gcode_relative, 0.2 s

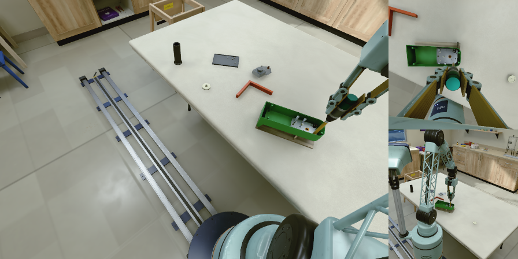R 438 -230 221, 0 1 -100, -49 -87 -1, 33. Base. Head 2 57. Camera 50 213 664, 55 2 -84, 4 -100 0

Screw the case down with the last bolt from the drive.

G91 G1 X0.0 Y0.0 Z1.2 A0.0 B0.0 C0.0 S0.2
